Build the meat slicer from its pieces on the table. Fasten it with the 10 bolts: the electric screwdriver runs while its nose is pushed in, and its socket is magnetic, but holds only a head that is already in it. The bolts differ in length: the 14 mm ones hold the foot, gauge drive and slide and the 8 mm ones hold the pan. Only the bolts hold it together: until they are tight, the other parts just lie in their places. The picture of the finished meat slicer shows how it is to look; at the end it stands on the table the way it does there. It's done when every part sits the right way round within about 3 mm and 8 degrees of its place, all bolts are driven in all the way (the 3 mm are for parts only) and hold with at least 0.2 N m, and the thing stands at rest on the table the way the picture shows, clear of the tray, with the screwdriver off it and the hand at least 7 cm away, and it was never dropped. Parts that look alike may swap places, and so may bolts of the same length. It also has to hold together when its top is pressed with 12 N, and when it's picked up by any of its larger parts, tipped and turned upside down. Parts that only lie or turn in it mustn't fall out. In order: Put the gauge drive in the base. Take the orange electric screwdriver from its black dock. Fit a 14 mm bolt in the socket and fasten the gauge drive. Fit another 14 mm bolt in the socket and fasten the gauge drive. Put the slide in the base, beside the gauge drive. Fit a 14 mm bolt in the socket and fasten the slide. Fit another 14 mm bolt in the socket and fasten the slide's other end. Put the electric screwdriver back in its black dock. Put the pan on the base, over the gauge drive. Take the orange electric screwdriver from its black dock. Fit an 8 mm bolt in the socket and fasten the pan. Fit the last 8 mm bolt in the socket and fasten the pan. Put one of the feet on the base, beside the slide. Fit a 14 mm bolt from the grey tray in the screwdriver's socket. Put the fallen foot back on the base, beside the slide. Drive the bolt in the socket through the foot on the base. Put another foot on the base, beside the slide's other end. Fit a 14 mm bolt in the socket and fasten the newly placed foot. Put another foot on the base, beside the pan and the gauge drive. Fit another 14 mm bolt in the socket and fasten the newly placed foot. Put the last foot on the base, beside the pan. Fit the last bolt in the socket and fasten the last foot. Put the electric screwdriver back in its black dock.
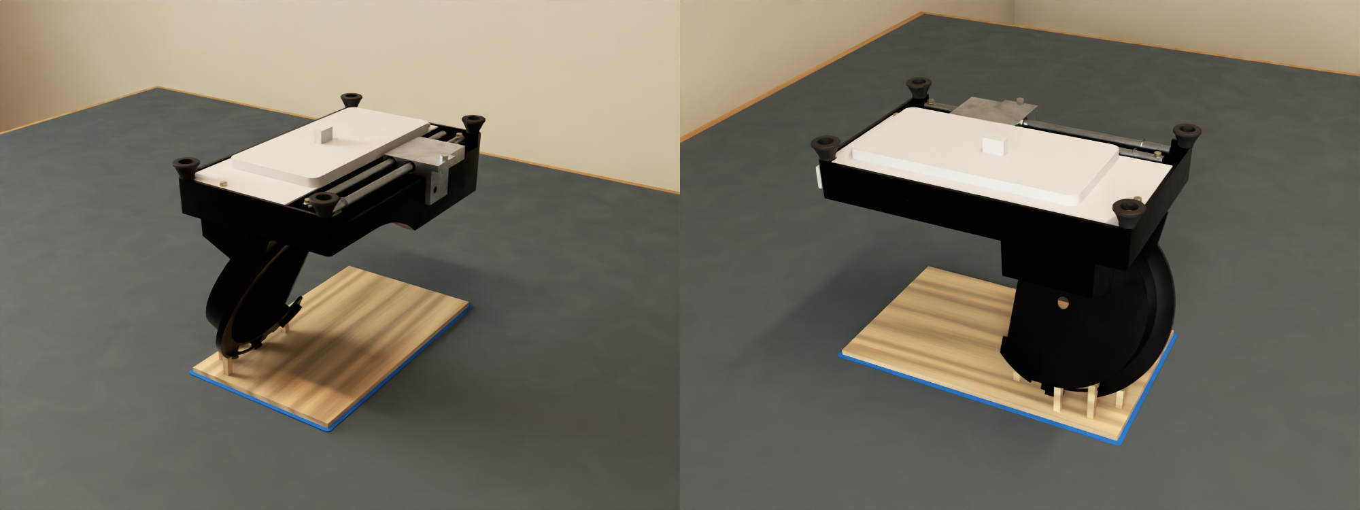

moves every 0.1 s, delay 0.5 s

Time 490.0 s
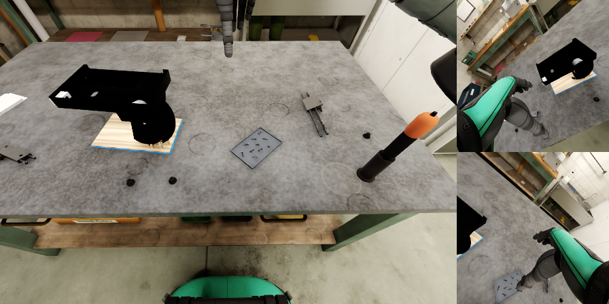C553 R501543353500600500499500600096t515488623i521606624m504606625r487607622l472604602e574525294 L390535309500600500501500400096t515512623i521394624m504394625r487393622l472396602e374549231

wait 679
B500503500
B502514500
B504528500
B505538500
B505541500
B505538500
L503498499 B503527500
B501512500
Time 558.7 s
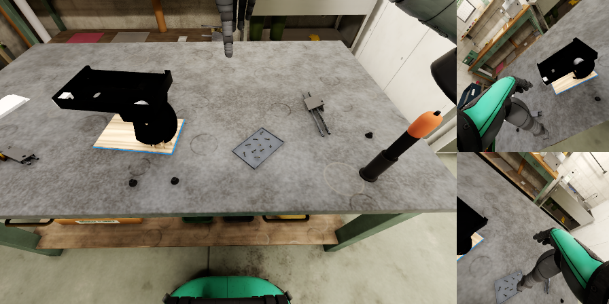C553 R501542354499600500499500600096t515488623i521606624m504606625r487607622l472604602e572525294 L390534309499600500501500400096t515512623i521394624m504394625r487393622l472396602e372549231

hold
hold
hold
hold
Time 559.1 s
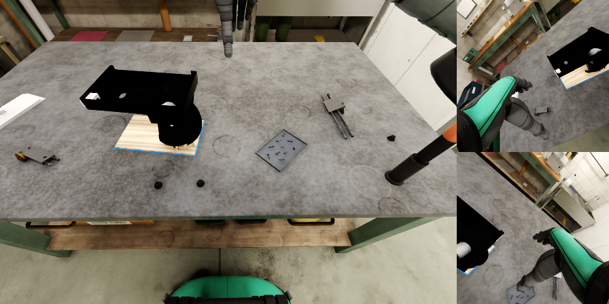C553 R501543353501600500499500600096t515488623i521606624m504606625r487607622l472604602e575525294 L390536309501600500501500400096t515512623i521394624m504394625r487393622l472396602e376549230

hold
hold
hold
hold
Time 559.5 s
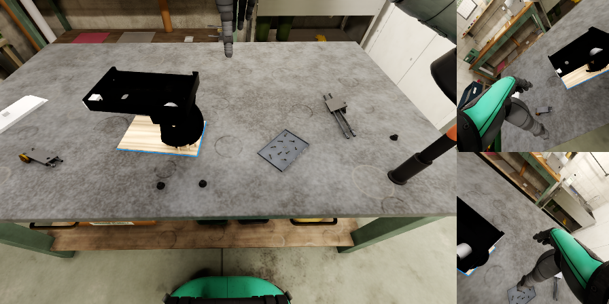C553 R501543354500600500499500600096t515488623i521606624m504606625r487607622l472604602e572525294 L390535309500600500501500400096t515512623i521394624m504394625r487393622l472396602e373549231

hold
hold
hold
hold
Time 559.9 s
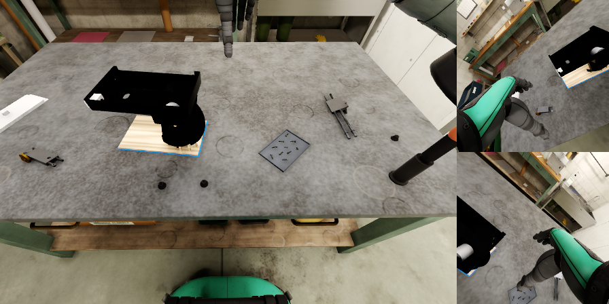C553 R501543354500600500499500600096t515488623i521606624m504606625r487607622l472604602e573525294 L390535309500600500501500400096t515512623i521394624m504394625r487393622l472396602e374549231

hold
hold
hold
hold
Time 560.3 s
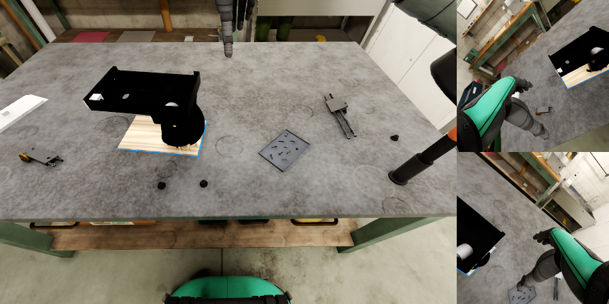C553 R501543354500600500499500600096t515488623i521606624m504606625r487607622l472604602e574525294 L390535309500600500501500400096t515512623i521394624m504394625r487393622l472396602e374549231

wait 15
Li501500500r500507501l500501501
Li502500500m501500500r500533498l502518507
Lm502500500r502561474l505549500
Li502500500r502554453l507562474
Lr504529453l505542454
Ll503514460
Ll500500481
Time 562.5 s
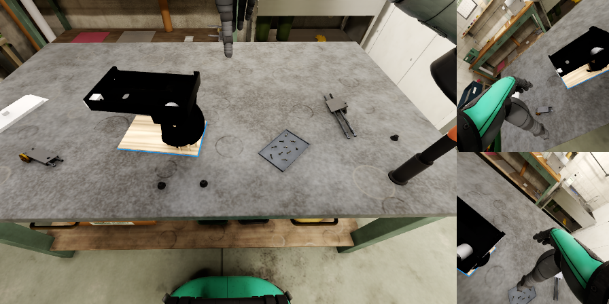C553 R501543354500600500499500600096t515488623i521606624m504606625r487607622l472604602e574525294 L390535309500600500501500400096t515512623i521394624m504394625r487395622l472396602e374549231

Lr500500495l501499494
Lr500499496
Lr500500498
Lr500500499
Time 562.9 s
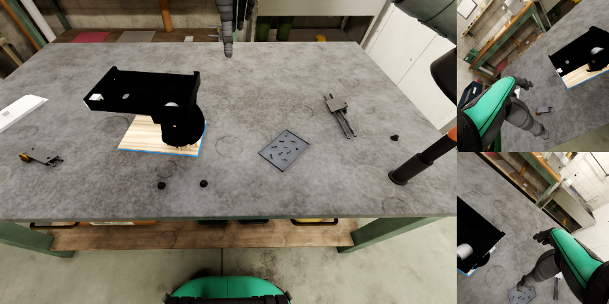C553 R501543354500600500499500600096t515488623i521606624m504606625r487607622l472604602e574525294 L390535309500600500501500400096t515512623i524395624m506394625r490460578l478461580e374549231

hold
hold
hold
hold
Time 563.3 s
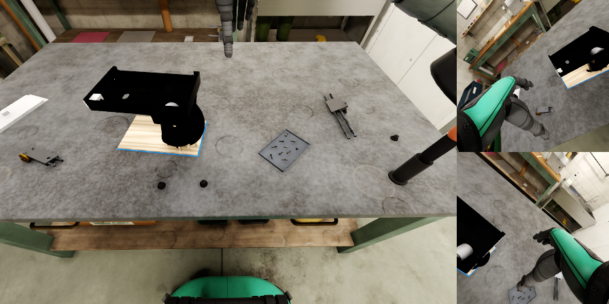C553 R501543354500600500499500600096t515488623i521606624m504606625r487607622l472604602e574525294 L390535309500600500501500400096t515512623i524395624m506394625r490460567l479461560e374549231

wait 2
L499502501t500499500i500502501m500501500
L497508504499501500500t500494502i500505502m500503501r500499498l500500499
L493517508498503501500t500487503i499509502m500507501r500500497l500500497
L489527512498504502500t500477504i499514502m500513500r500500497
L486535515497505502500i499511501m500511500r500500497l501500497
L483540516496506502500t501476501i500513500m500513499r500500497
L483541517496506502500t501487499m500507499r500500497l501499498
L483541517497506503500t501485497i500509499m500508499r500500497l500500498
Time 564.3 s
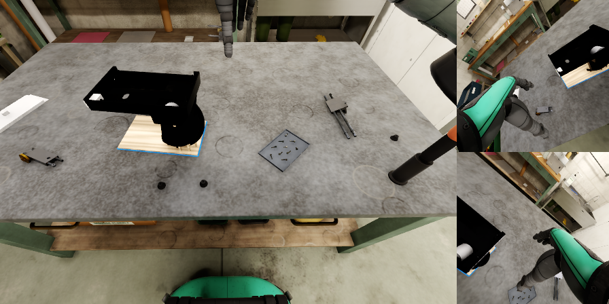C553 R501543354500600500499500600096t515488623i521606624m504606625r487607622l472604602e573525294 L389538310500600499500499400096t515509624i524398626m506396626r490460566l479461559e374550231

L483540517497507503500t500495498i500505499r500500497l500500498
L483541517497507503500t499510498i501501498m501506500r500500503l500500502
L483541517497506503500i501499499l500501503
L484541517497506503500t499516499i500493499m500497500r500500504
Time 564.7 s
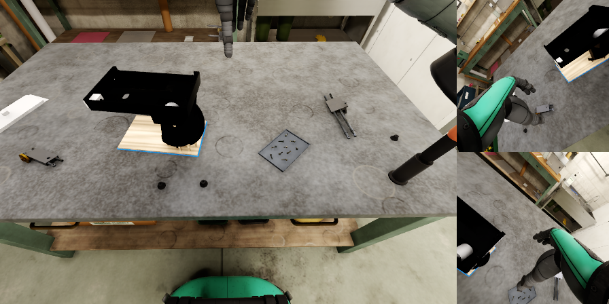C553 R501543354500600500499500600096t515488623i521606624m504606625r487607622l472604602e574525294 L383553317497600494491493401054t515482627i523415627m506412625r490460562l479461556e375554230

L484540518497506502500t500505499i500498500m500499500r500500502l500500502
L483540519497506502500t500503500i500498500m500498500r500500502l500500502
L484539518497506503500t500499500i500502500m500502500
L485538517498506503500r500499501l500500502
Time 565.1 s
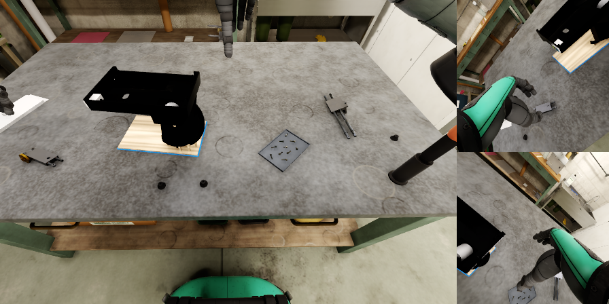C553 R501543354500600500499500600096t515488623i521606624m504606625r487607622l472604602e573525294 L375571324492599489482487402045t515480625i524421625m506419625r490461562l479460555e376555230

L487532514498505502500t500497500m500500501
L491522510499504502500t500493500i500503500m500502500r500499499l500500499
L495512506t500491499i500504500m500503499r500500497l501500497
L498505502500501501500t500501500i500500501m500501500r500500501l501500500
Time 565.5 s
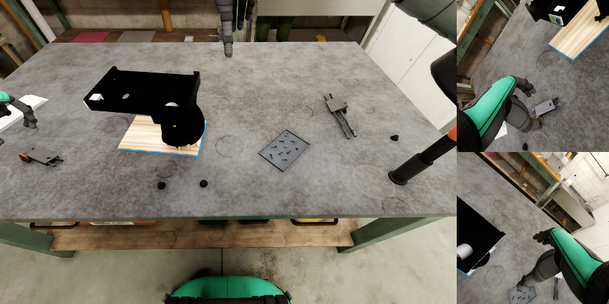C553 R501543354500600500499500600096t515488623i521606624m504606625r487607622l472604602e574525294 L368589331488598484474481405057t515489624i524417625m506417625r490461565l479461558e377555236

hold
Li500498500
hold
hold
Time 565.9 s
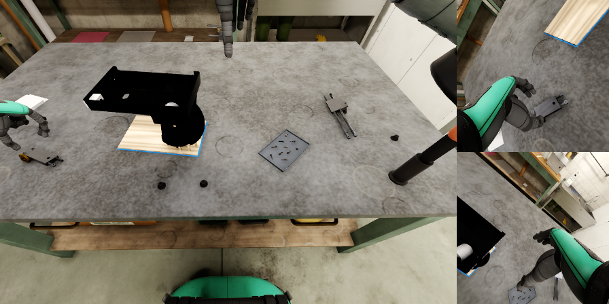C553 R501543354500600500499500600096t515488623i521606624m504606625r487607622l472604602e574525294 L363602336484597481468477408050t515484624i524420625m506419625r490459565l478461559e380560244

hold
L500499500
hold
hold
hold
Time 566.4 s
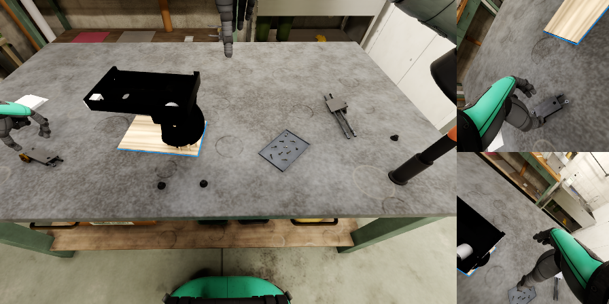C553 R501543354500600500499500600096t515488623i521606624m504606625r487607622l472604602e574525294 L362602337483597481468477408053t515487624i524419625m506419625r490460566l479461559e381560245

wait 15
L500502499
L499506499
L497512498
L497517496
L496519495
L495520496
L495517497
L497513498
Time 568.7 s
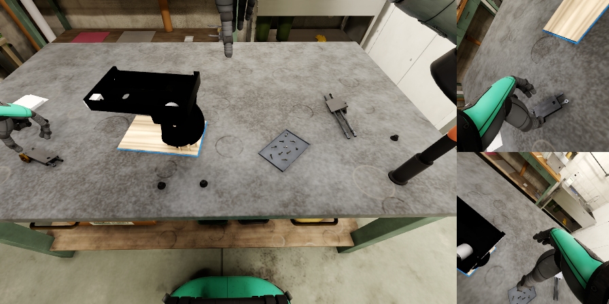C553 R501543354500600500499500600096t515488623i521606624m504606625r487607622l472604602e573525294 L362604337483597481468477408053t515487624i524419625m506419625r490460566l479461559e381560245

L498508498
L499505498
hold
hold
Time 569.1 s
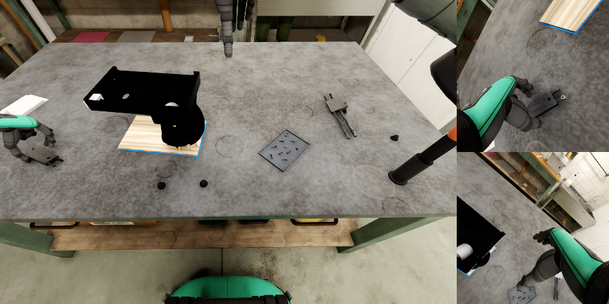C553 R501543354500600500499500600096t515488623i521606624m504606625r487607622l472604602e574525294 L360613335483597481467477408053t515487624i524419625m506419625r490460566l479461559e382563243

Lt500498500i500501500m500501500
L500503499499500500500t500494500i500505500m500505500
Lm500505500
Li500505500m500505500
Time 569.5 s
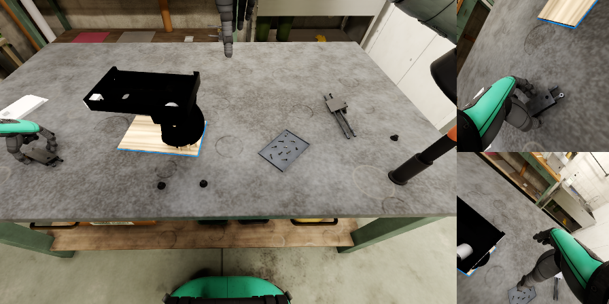C553 R501543354500600500499500600096t515488623i521606624m504606625r487607622l472604602e573525294 L359615334483597482467477408053t515487624i524419625m506419625r490460566l479461559e382564243

Lt500496500i500505500m500505500
Li500505500m500505500
Lt500497500m500505500
Lt500496500i500504500m500505500
Lt500501500i500504500m500501500
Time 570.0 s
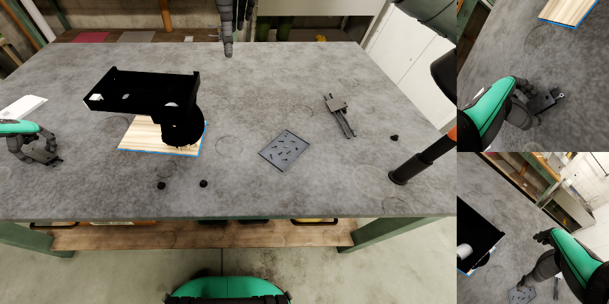C553 R501543354500600500499500600096t515488623i521606624m504606625r487607622l472604602e573525294 L359615335484597482467478408044t515482624i524422625m506424625r490460566l479461559e382564243

Li500504500
Li500504500
L500500499i500504500
L500498499t500497500i500501500m500502499
